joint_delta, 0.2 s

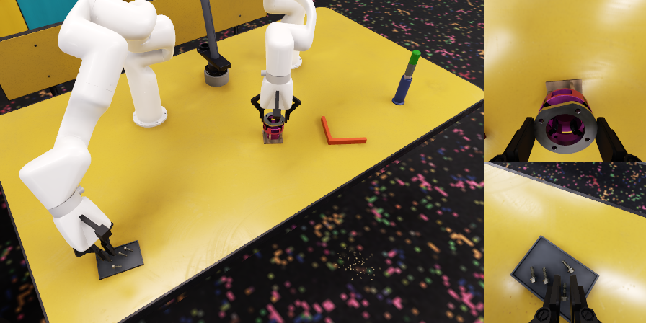R joints -12 37 -36 107 69 51 -112, 540 -677 813, 46 19 -87, 37 -93 -1, 11. L joints 39 15 7 122 -2 42 10, 406 -25 856, 1 -1 -100, -61 -79 0, 71. Camera 1148 -681 1674, -56 40 -73, 57 82 1

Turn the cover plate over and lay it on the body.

R497506506499509494494500 L500500500499501501500491
